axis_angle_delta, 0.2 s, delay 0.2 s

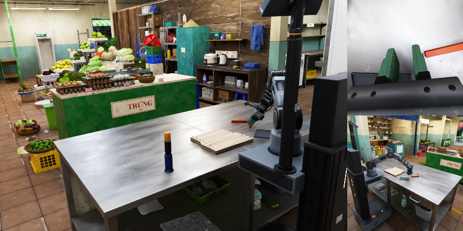R 552 -301 813, 41 38 -83, 67 -74 0, 26. Base. Camera -700 1111 1415, 81 -51 -28, -54 -84 -4

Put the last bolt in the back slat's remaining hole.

position: -7.7 -4.9 -0.2; rotation: 0.65 -0.75 -0.10 18.9
base: 0.0 0.0 0.0
